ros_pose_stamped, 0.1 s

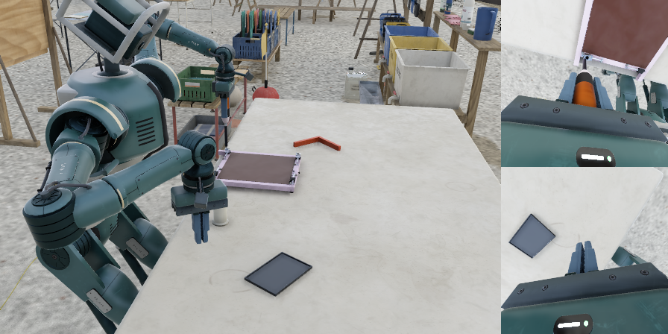R 330 -298 153, 0 0 -100, -86 -52 -1, 3. L 222 481 181, 0 1 -100, 1 -100 -1, 30. Base. Camera 582 -1207 738, -14 90 -41, 99 16 1
right_pose: {position: {x: 0.3303, y: -0.2985, z: 0.1533}, orientation: {x: -0.870, y: 0.492, z: -0.001, w: 0.002}}
right_gripper: {position: 0.0034}
left_pose: {position: {x: 0.2224, y: 0.4811, z: 0.1809}, orientation: {x: -1.000, y: -0.004, z: 0.002, w: 0.003}}
left_gripper: {position: 0.0301}
base: {forward: 0.0000, left: 0.0000, turn_left: 0.000}

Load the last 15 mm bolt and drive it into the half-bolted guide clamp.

right_pose: {position: {x: 0.3303, y: -0.2986, z: 0.1530}, orientation: {x: -0.870, y: 0.492, z: -0.001, w: 0.002}}
right_gripper: {position: 0.0067}
left_pose: {position: {x: 0.2254, y: 0.4822, z: 0.1799}, orientation: {x: -1.000, y: -0.005, z: 0.000, w: 0.000}}
left_gripper: {position: 0.0000}
